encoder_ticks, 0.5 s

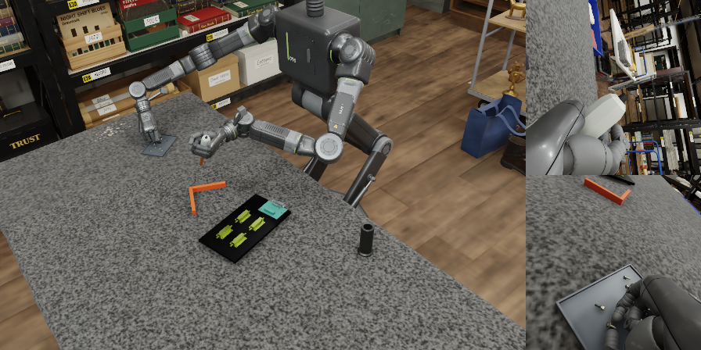R joints 57 40 -51 34 103 -78 -79, 525 -380 -1, -18 9 -98, 46 89 0, 2, tips 18 35 107, 18 59 108, 6 44 74, -10 40 66, -22 39 60. L joints 43 19 -58 98 143 62 14, 621 52 259, 82 -50 28, -57 -72 39, 0, tips 35 -65 102, 20 -40 65, 6 -38 66, -10 -34 61, -22 -33 58. Torso joints 293. Base. Camera 1222 1295 1155, -46 -64 -61, -78 62 -5
2697,2501,1466,2436,3218,1155,1148,2,18,35,107,18,59,108,6,44,74,-10,40,66,-22,39,60,2535,2270,1392,3157,3670,2753,2204,0,35,-65,102,20,-40,65,6,-38,66,-10,-34,61,-22,-33,58,293,0,0,2048

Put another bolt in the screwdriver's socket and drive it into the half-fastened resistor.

2700,2480,1467,2393,3214,1156,1122,0,17,38,107,18,55,108,6,44,74,-10,40,65,-21,40,59,2537,2268,1392,3155,3675,2754,2199,0,34,-65,102,21,-47,58,5,-47,59,-11,-42,55,-23,-42,48,292,0,0,2048
